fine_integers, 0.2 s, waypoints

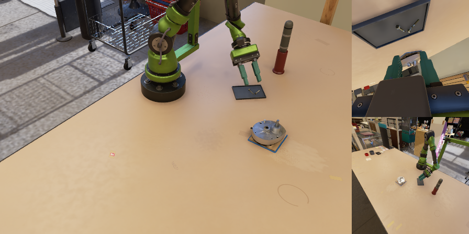R 273 181 67, 66 -36 -65, 63 74 23, 36. Camera 749 -820 841, -48 57 -66, 77 64 0
27318,18093,6738,9032,20980,-1004,3611

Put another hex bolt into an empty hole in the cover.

26193,19383,6360,6471,21590,-2148,3611
